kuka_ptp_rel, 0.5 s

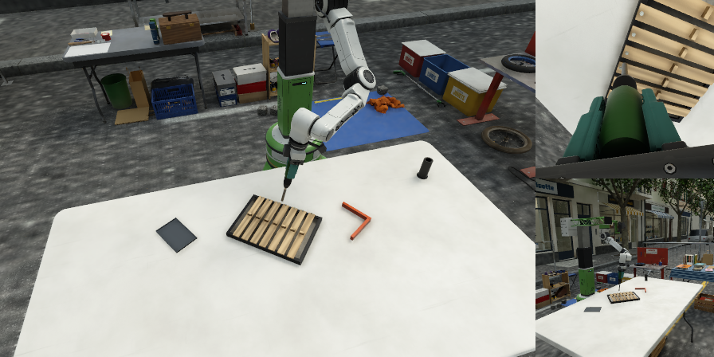R joints -9 53 71 68 -58 -84 49, 802 -310 209, -4 -19 -98, 98 -19 0, 37. Torso joints 612. Base. Camera 1680 -601 1032, -71 16 -68, 25 97 -3

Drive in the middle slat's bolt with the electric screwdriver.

PTP_REL {A1 8.93, A2 4.38, A3 0.68, A4 -7.30, A5 3.18, A6 -3.71, A7 -3.90}
GRIP(0.0)
